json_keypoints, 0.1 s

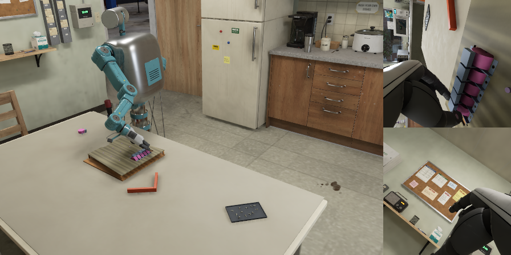R 537 -330 256, 88 0 -48, 48 0 88, 72, tips 15 -13 123, 15 105 124, 6 44 74. L -381 519 60, -18 -58 -79, 96 -27 -1, 13, tips 15 -27 124, 15 -66 125, 6 -44 70. Base. Camera -1254 1803 899, 38 -82 -43, -91 -41 -3
{"right": {"points": [432.0, -330.5, 313.9, 515.3, -329.6, 216.0, 559.4, -330.1, 296.9], "thumb": [14.7, -12.7, 122.6], "index": [15.2, 105.4, 123.7], "middle": [6.2, 43.7, 74.3]}, "left": {"points": [-359.6, 588.5, 154.8, -364.8, 514.1, 59.3, -396.6, 523.1, 59.8], "thumb": [15.1, -26.8, 124.3], "index": [15.3, -66.1, 124.9], "middle": [6.5, -43.7, 70.5]}, "base": [0.0, 0.0, 0.000]}

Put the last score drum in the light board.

{"right": {"points": [432.0, -330.4, 313.9, 515.3, -329.6, 215.9, 559.4, -330.1, 297.0], "thumb": [14.7, -13.0, 122.6], "index": [15.6, 105.6, 124.2], "middle": [6.6, 43.5, 73.8]}, "left": {"points": [-359.6, 588.5, 154.7, -364.2, 513.9, 59.3, -397.2, 523.2, 59.8], "thumb": [15.2, -26.7, 124.3], "index": [15.1, -67.6, 124.9], "middle": [6.5, -43.6, 74.1]}, "base": [-0.2, 0.0, 0.000]}
